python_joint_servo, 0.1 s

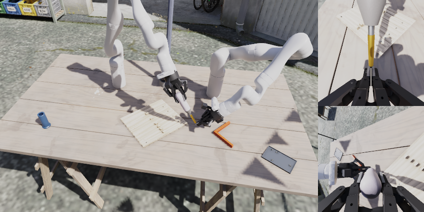R joints 49 21 -6 110 12 14 108, 398 123 226, 36 46 -81, -2 -86 -50, 35. L joints -57 62 -58 122 17 28 89, 401 245 61, 0 -67 -74, -100 0 0, 2. Camera 1323 159 1017, -72 -12 -68, -16 99 0
right.servo_j([0.857, 0.358, -0.100, 1.922, 0.212, 0.243, 1.887])
right.gripper.move(0.035)
left.servo_j([-1.002, 1.083, -1.010, 2.122, 0.293, 0.494, 1.552])
left.gripper.move(0.002)

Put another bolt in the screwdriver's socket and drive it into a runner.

right.servo_j([0.794, 0.355, -0.160, 1.948, 0.213, 0.196, 1.953])
right.gripper.move(0.025)
left.servo_j([-0.999, 1.076, -1.016, 2.123, 0.289, 0.494, 1.547])
left.gripper.move(0.000)
